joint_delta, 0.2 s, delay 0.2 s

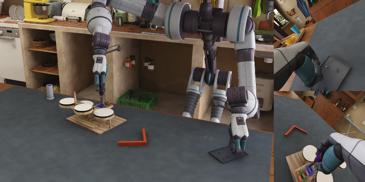R joints -11 117 20 114 81 -28 29, 686 -381 948, -1 -2 -100, 94 34 -2, 25, tips 21 35 153, 34 78 154, 9 81 154. L joints 46 13 0 108 -3 -90 28, 752 330 789, 4 -2 -100, -88 -47 -3, 0, tips 24 -45 133, 27 -72 135, 8 -54 93. Torso joints 420. Base. Camera 2017 472 1547, -84 -41 -37, -44 90 0

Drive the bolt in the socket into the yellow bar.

R504499500501504497498485t502524493i498488496m500488495 Lt500500500i500501500m500499500 B500500500
